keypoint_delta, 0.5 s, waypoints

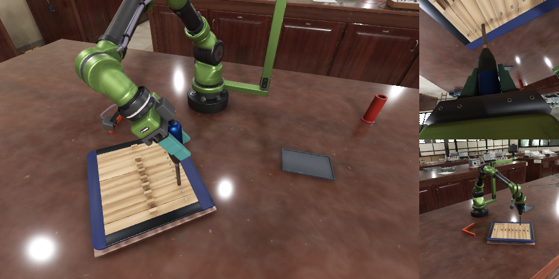R -53 342 367, 57 82 6, -9 0 100, 40. Camera 508, 2 66 75, 100 -2 0

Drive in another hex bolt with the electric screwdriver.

R500488500499500510501500490
